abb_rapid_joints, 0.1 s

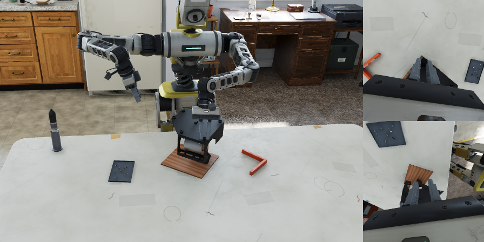R joints 129 76 -121 111 -62 82 -55, 378 -294 294, 1 34 -94, -100 4 0, 24. L joints 83 1 -81 59 -115 80 48, 589 -38 207, 34 -6 -94, -18 -98 0, 15. Torso joints 424. Base. Camera 1886 -377 1037, -85 16 -49, 17 99 3
T_ROB_R: MoveAbsJ [129.5,75.9,-120.9,111.4,-62.3,82.3,-55.0], vmax, fine, tool0;
T_ROB_R: g_MoveTo 24.4;
T_ROB_L: MoveAbsJ [83.2,0.9,-81.0,59.2,-115.4,80.2,47.5], vmax, fine, tool0;
T_ROB_L: g_MoveTo 15.3;
Set_torso [424.5];
Set_base [0.0,0.0,0.0];

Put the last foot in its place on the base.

T_ROB_L: MoveAbsJ [83.2,0.5,-81.0,58.5,-115.1,80.5,47.1], vmax, fine, tool0;
T_ROB_L: g_MoveTo 29.3;
